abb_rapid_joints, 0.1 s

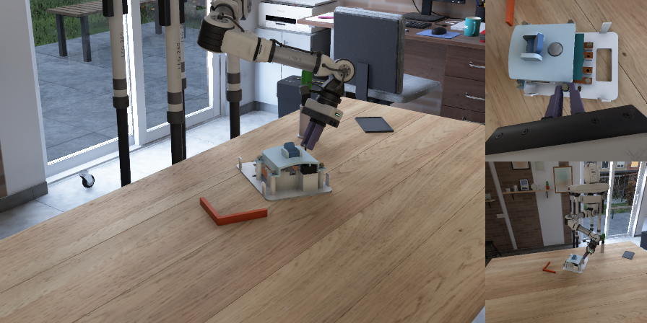R joints 64 87 -106 103 68 -100 148, 681 -222 92, -15 -47 -87, -95 31 0, 13. Torso joints 690. Base. Camera 1662 -1781 779, -57 73 -37, 79 61 0
MoveAbsJ [64.5,87.2,-106.0,102.6,67.9,-100.3,147.9], vmax, fine, tool0;
g_MoveTo 13.4;
Set_torso [689.9];
Set_base [0.0,0.0,0.0];

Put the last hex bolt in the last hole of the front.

MoveAbsJ [64.5,87.1,-106.0,102.5,67.7,-100.2,147.9], vmax, fine, tool0;
g_MoveTo 0.4;
Set_base [0.2,-0.2,0.0];
